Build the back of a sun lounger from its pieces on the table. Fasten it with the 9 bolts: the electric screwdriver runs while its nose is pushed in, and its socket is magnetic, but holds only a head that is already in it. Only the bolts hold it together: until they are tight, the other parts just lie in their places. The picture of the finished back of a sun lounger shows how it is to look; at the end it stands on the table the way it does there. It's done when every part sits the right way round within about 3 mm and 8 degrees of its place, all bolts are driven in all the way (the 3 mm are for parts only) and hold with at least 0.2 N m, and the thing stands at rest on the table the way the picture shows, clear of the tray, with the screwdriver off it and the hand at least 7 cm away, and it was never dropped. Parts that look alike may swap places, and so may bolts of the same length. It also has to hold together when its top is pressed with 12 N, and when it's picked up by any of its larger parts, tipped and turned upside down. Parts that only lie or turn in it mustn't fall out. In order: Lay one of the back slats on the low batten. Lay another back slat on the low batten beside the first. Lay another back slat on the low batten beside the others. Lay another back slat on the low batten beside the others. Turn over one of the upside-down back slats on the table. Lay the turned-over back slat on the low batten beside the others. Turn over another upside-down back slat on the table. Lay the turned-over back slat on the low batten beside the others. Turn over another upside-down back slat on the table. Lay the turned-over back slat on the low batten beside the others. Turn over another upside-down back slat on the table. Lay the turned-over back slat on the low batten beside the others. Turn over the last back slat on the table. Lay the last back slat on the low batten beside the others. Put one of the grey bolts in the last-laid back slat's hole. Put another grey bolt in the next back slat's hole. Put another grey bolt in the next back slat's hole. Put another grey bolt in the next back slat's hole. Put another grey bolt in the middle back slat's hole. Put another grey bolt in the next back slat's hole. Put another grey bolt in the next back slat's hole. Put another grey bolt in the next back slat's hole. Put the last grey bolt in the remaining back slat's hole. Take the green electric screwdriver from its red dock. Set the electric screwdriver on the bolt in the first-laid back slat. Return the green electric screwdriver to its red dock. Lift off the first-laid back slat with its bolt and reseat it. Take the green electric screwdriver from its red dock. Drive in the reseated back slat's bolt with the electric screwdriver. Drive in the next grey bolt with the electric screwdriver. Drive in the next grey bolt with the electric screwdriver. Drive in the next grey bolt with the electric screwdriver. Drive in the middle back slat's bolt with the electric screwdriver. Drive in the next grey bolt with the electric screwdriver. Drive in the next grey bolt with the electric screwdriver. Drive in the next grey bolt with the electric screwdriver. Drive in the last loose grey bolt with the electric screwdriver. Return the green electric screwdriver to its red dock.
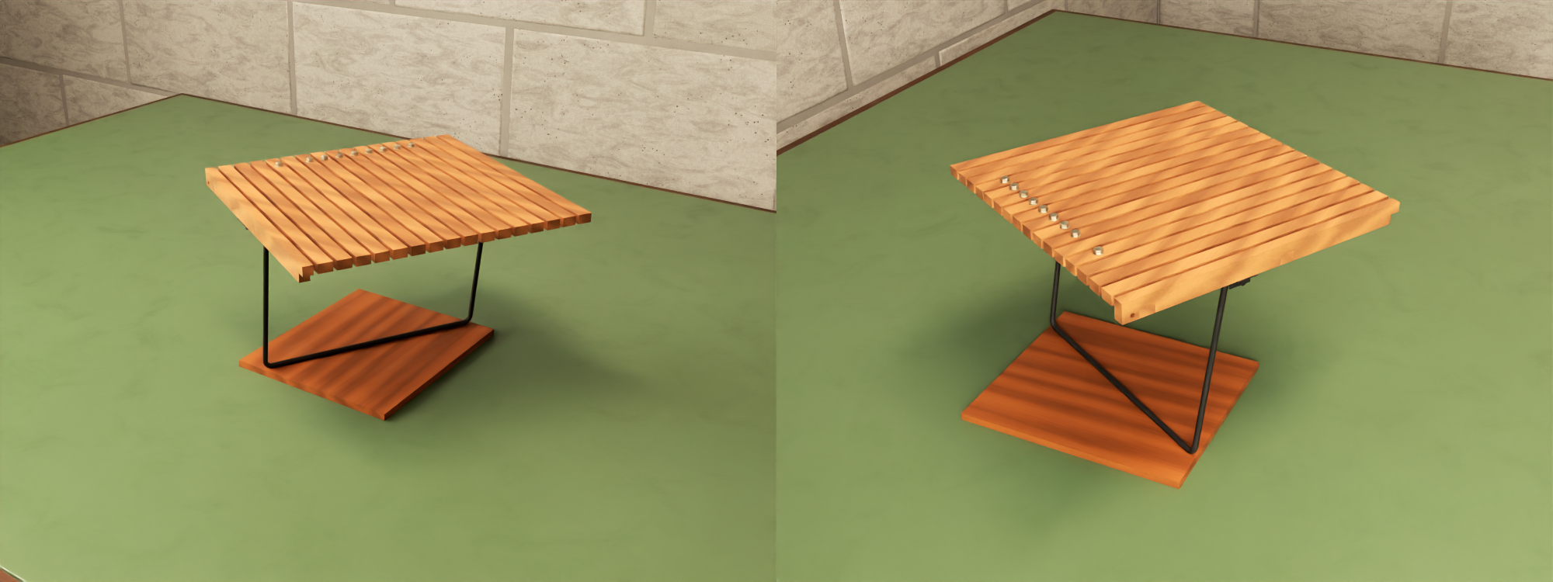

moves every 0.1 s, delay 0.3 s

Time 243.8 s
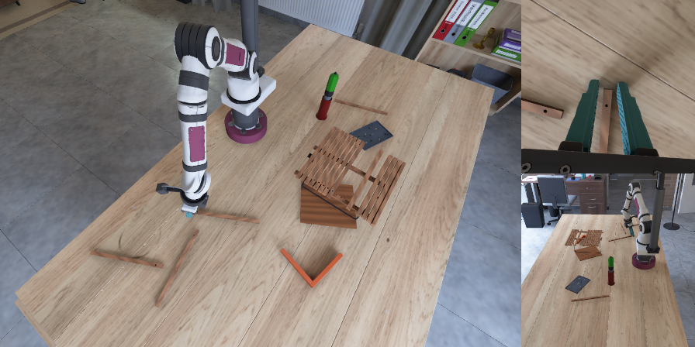C560 R442681318469595505516500599022

R505461483493501496500
R505461471491500494500
R505463462489500492497
R506463459488499491500
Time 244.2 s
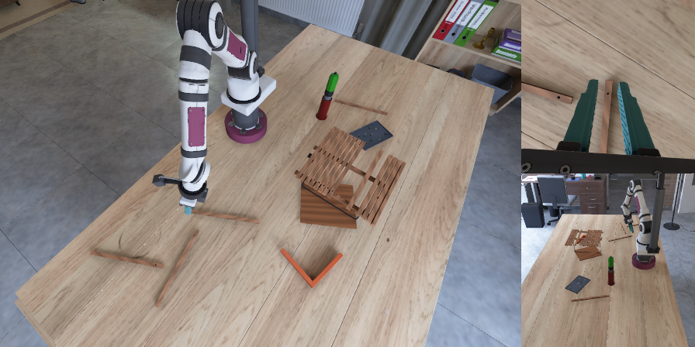C560 R445669317471596501516504599027

R509466463489498491500
R515486485495497490500
R521510511503497488500
R520525529508498490500
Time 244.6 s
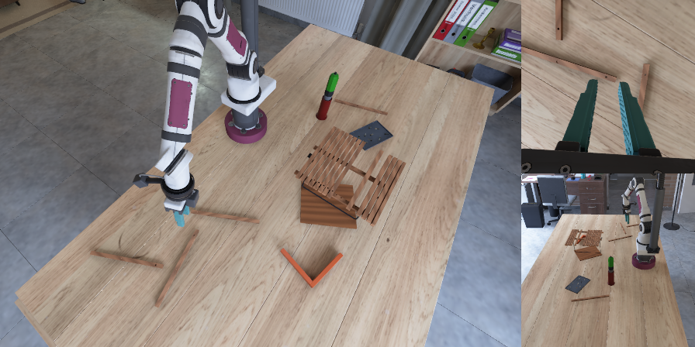C560 R447652301482597485517518597024

R516531537511500494500
R511526533510500496500
R507517524508500498500
R504508513505500499500
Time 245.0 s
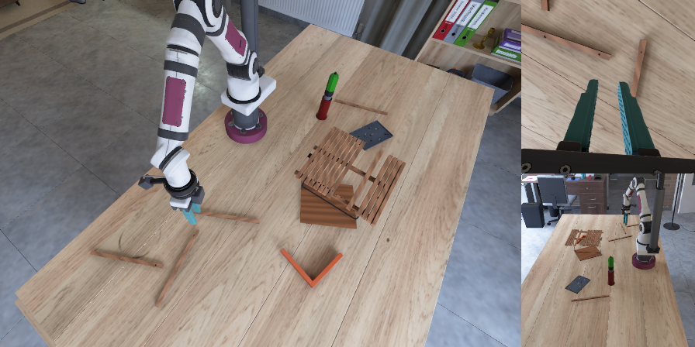C560 R455657307496599490516510598024

R501503504
R500501501
hold
hold
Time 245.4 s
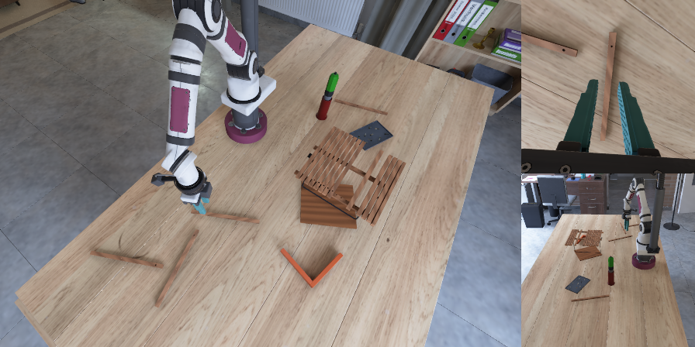C560 R458663315499600500516500599024

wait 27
R500501500
R500511500
R500523500
R500528500
R501529500
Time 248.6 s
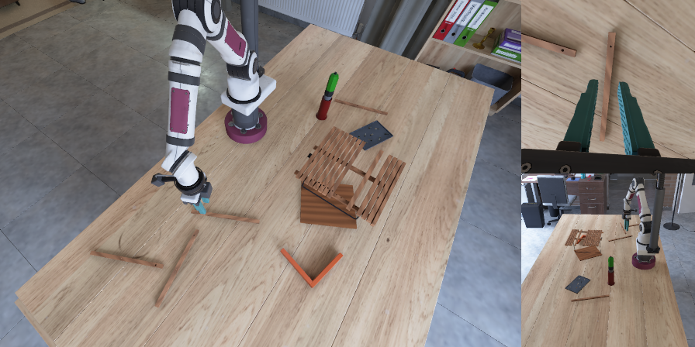C560 R458664315499600500516500599024

R501523500
R501515501499499500500
R501509501
R501506500500500500500
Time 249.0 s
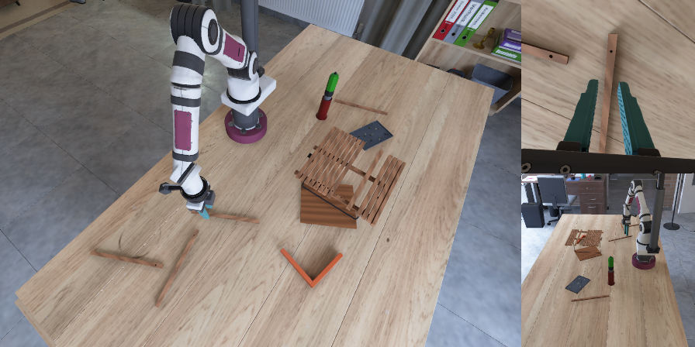C560 R458677316499600501516500599024

R500503499
hold
R500500499
R500500499500500500483
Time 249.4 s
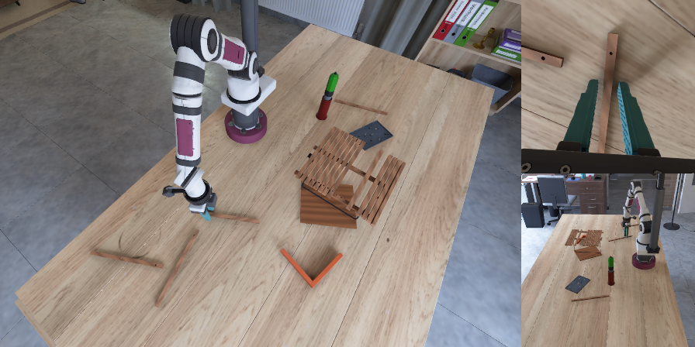C560 R459680316499600500515500599024

hold
hold
hold
hold
hold
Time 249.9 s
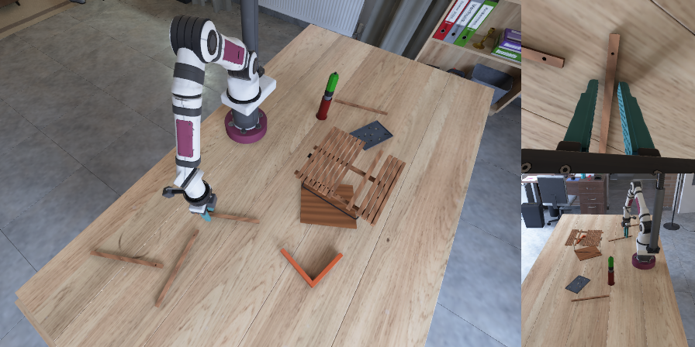C560 R459681315499600500516500599024

R500500500500500500496
hold
hold
R500500500500500500504
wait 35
R500498500
R501488499
R504477496499498500500
R511468487497495501500
R519464477495492502500
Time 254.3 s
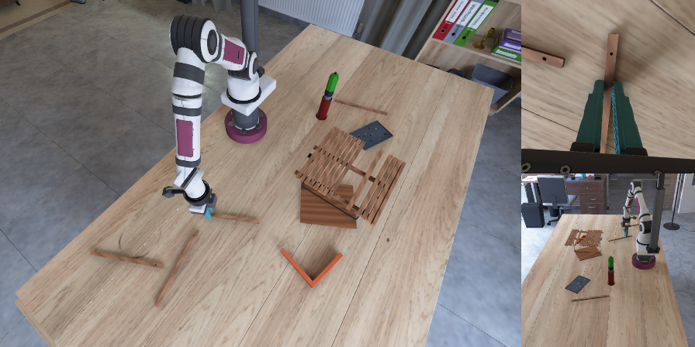C560 R459680315499600500515500599010

R525463474493491502500
R528463474493490501500
R528462476493490501500
R529462479493490500500
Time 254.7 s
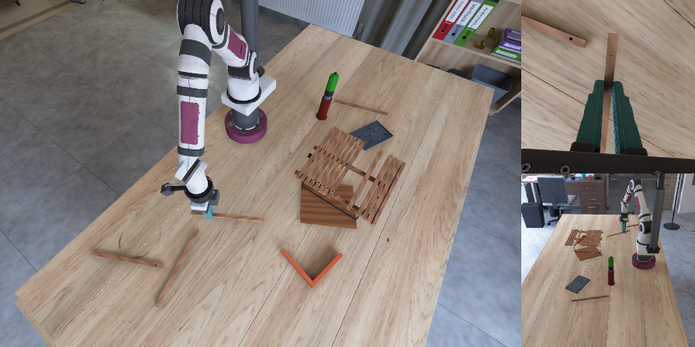C560 R463667310497600495509505600010

R531461483493490500500
R532460484493491500500
R532460486493491500500
R532461489493491500500
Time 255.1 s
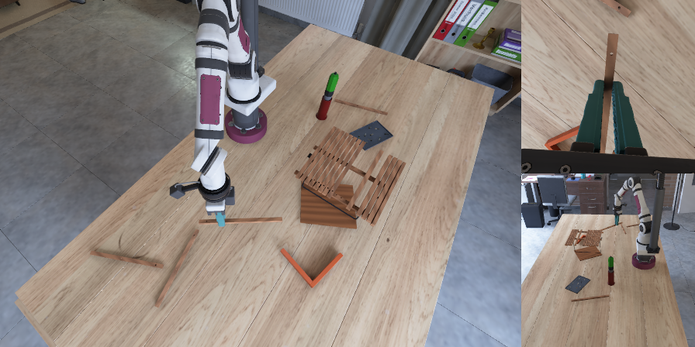C560 R476650300496599484494516599010

R535462493493490500500
R539464497494489499500
R543468502496489499500
R545474505498488500500
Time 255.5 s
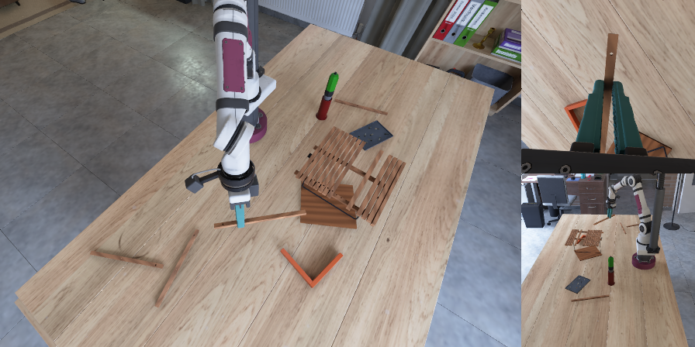C560 R490633294498596473480526594010

R547482509500487500500
R549490512502486500500
R548499516504486501500
R547506519506486502500
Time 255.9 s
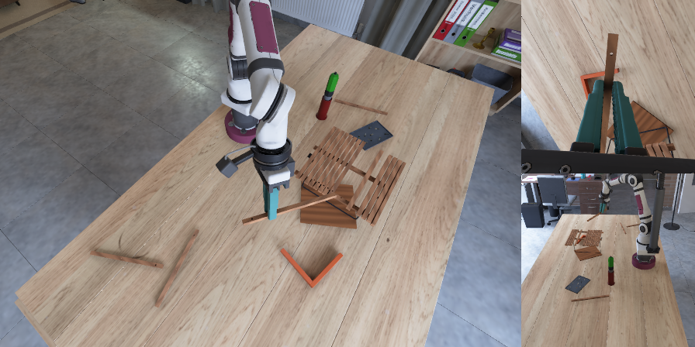C560 R508618294502594467464532588010

R545513522508487503500
R543518525509487504500
R540522527509487505500
R538525528509487505500
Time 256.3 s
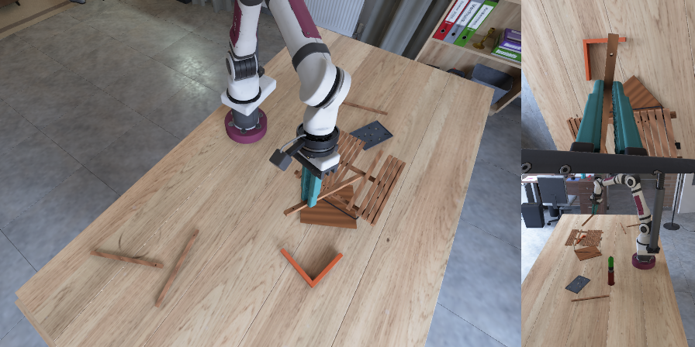C560 R529617301506596472446526580010

R537524529509487505500
R534523530509488505500
R525522524507491504500
R515519516504495502500
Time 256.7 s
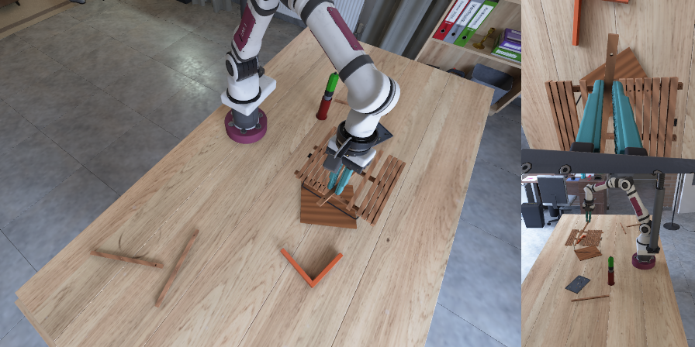C560 R546625312502599485430512570010

R507513508502498501500
hold
R500502500
hold
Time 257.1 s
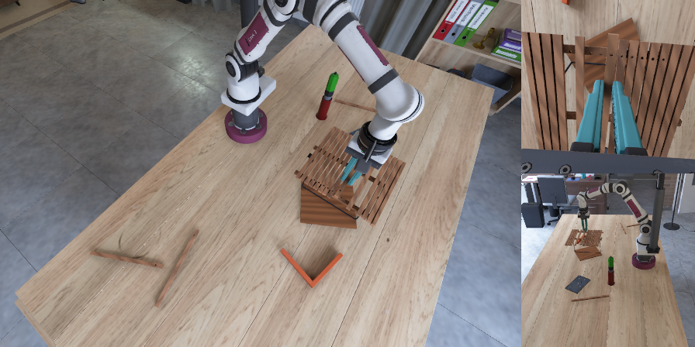C560 R558634323497600495420501561010

R500500500
hold
hold
hold
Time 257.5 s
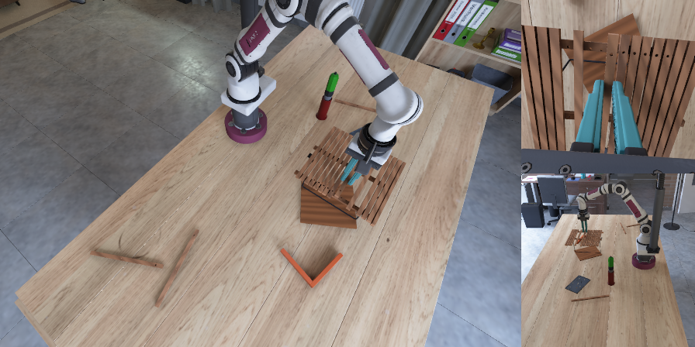C560 R558636323496600495420500560010

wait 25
R500501500
R499503500
R499504501500499500500
R500504501
R500504500
R499504500
R499504500
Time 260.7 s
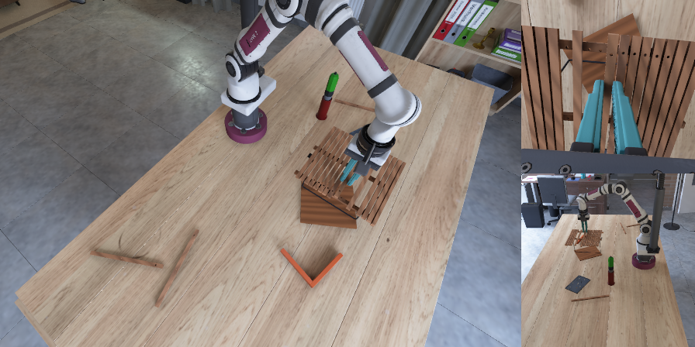C560 R558637323496600495420500560010

hold
R500502500
hold
R500501500
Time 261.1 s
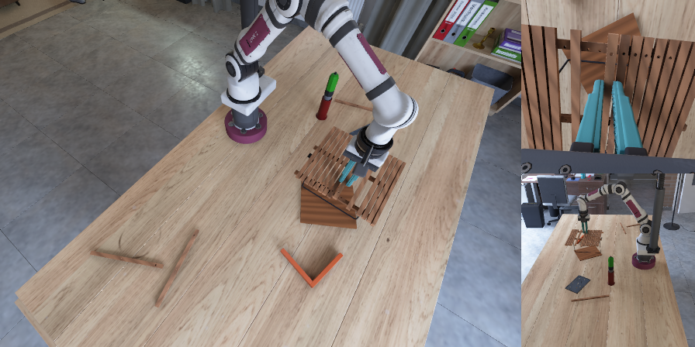C560 R558638323497600495420500560010

hold
hold
hold
hold
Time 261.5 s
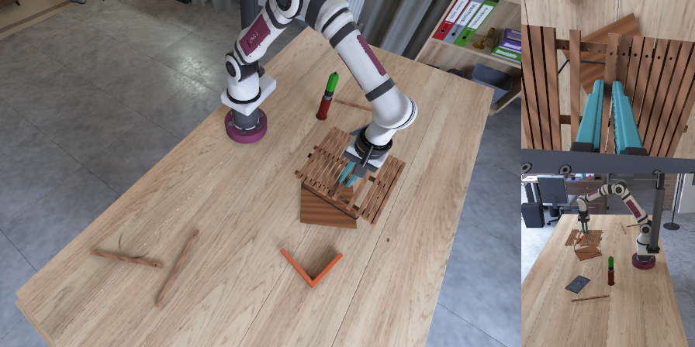C560 R558639323496600495420500560010

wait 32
R500500500500500500515
R500500500500500500507
hold
hold
hold
hold
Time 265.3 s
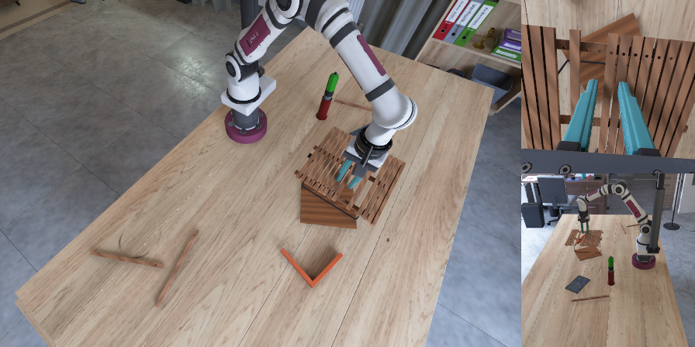C560 R558639323496600495420500560025

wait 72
R501495501
R504485504499501499500
R513480511498504498507
R526484522498508496500
R535489530498512494500
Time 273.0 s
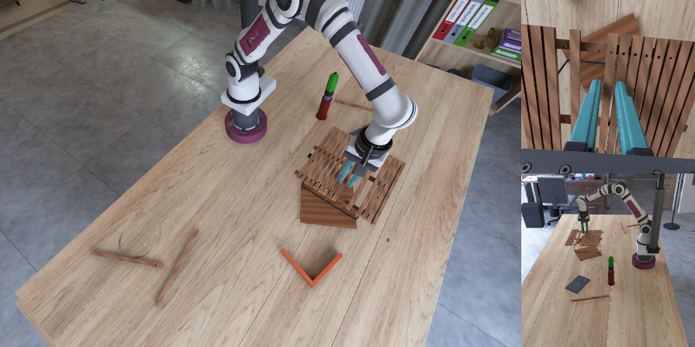C560 R558638324496600495420500560017

R538490533497513493500
R538490535498513493500
R536490538500513492500
R535490541501513491500
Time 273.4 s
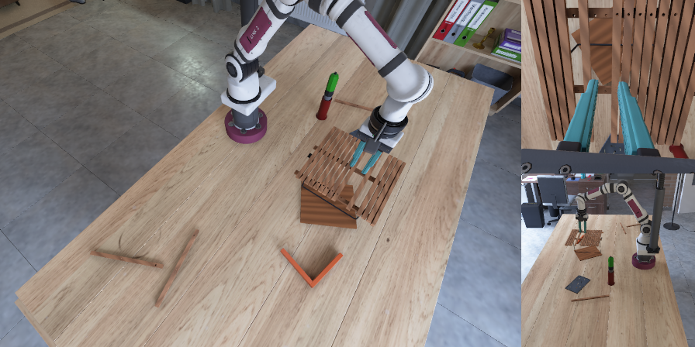C560 R568631332501600491427507568024

R531490543501512491500
R528490545502512491500
R526491545503512491500
R524492545504512492500
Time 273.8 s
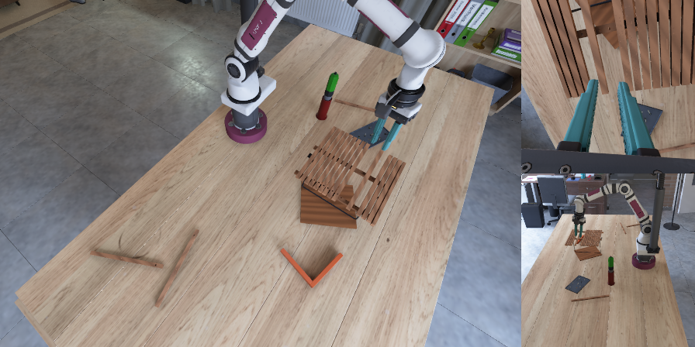C560 R584627348510599488443516581024

R521494547506512492500
R518497548507512492500
R516499549507512494500
R514501550508512495500
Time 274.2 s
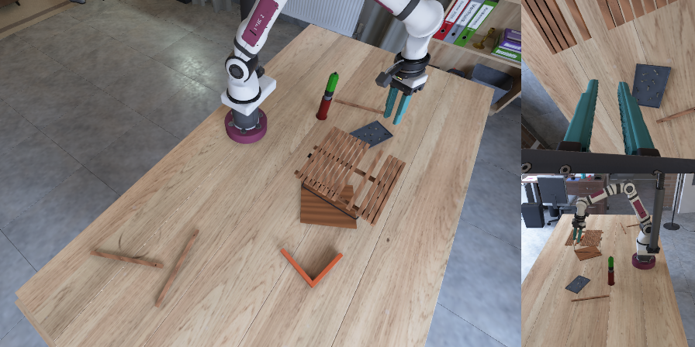C560 R595622368520597487462520590024

R511505551509512496500
R508510551509512498500
R505516551509511500500
R502520549508511501500
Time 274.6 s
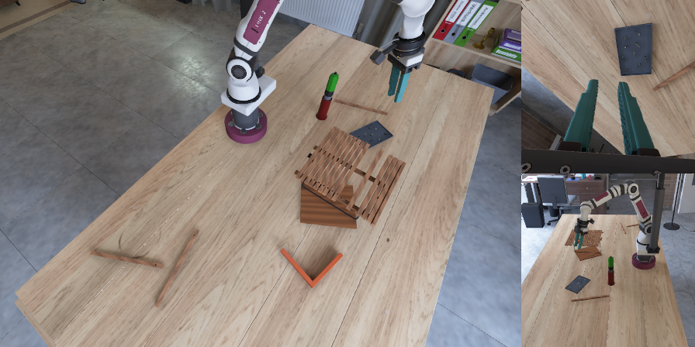C560 R602622389527596492481514597024

R498525546508511502500
R495528543507510504500
R492531540506510505500
R488534538505509506500
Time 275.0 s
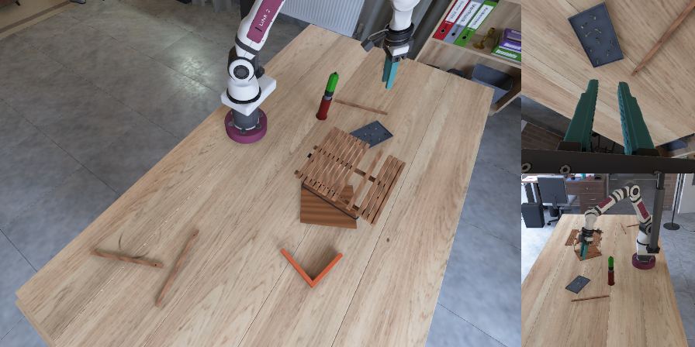C560 R605628411527596497499503600024

R485537534504509507500
R483540530503509508500
R482541527502508508500
R479541525501508508500
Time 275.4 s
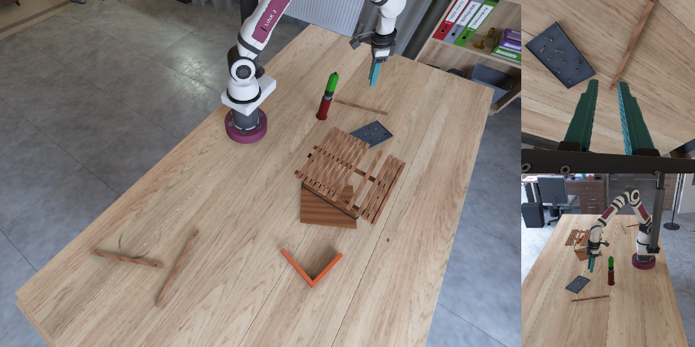C560 R601641429520598501514496599024

R477540523500508508500
R478535520500507508500
R482527516500505506500
R487517510500503503500
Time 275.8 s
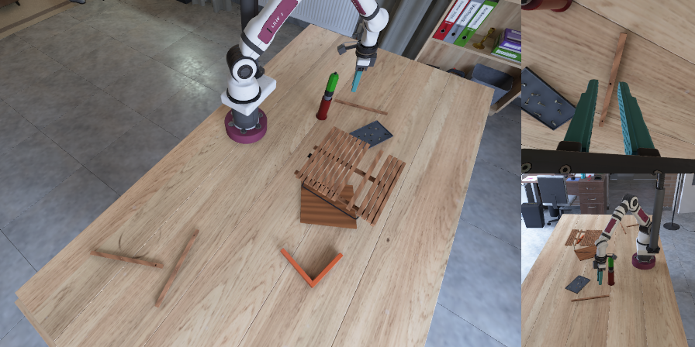C560 R593659441508600501528497596024

R494507504
R499501501
hold
R500500500
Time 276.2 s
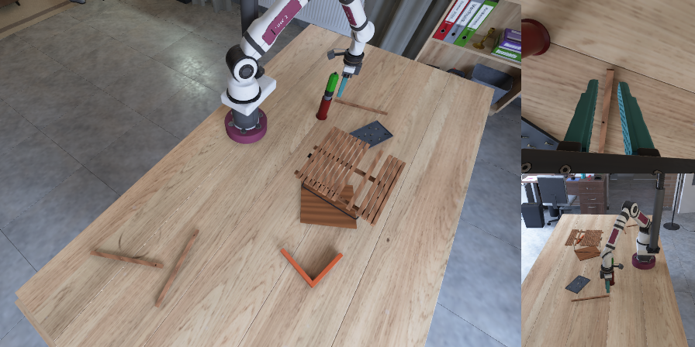C560 R586671448500600499536501593024

hold
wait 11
R500506500
R501516501
R501520501
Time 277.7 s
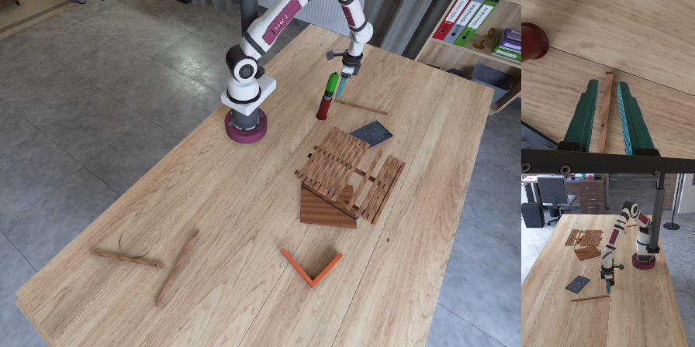C560 R585671448499600500536500593024

R501517500
R500512500
R500508501
R500504501
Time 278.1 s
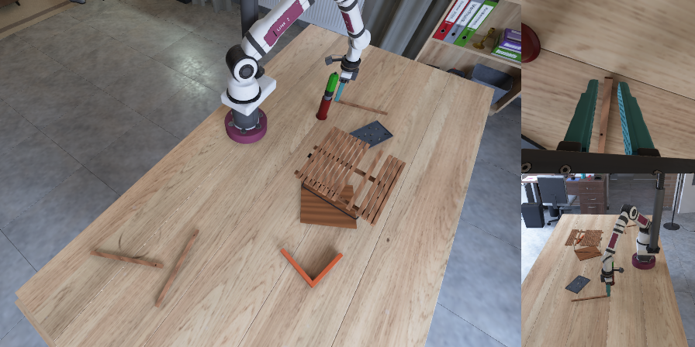C560 R585677448499600500536501593024

R500502500
R500502500
hold
hold
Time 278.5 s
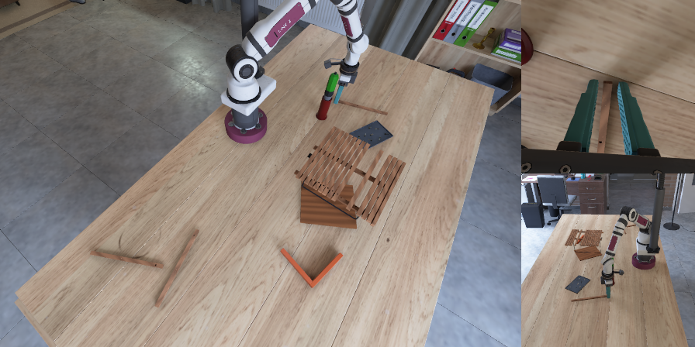C560 R586681448499600500536500593024

R501500499500500501484
hold
R500500500
hold
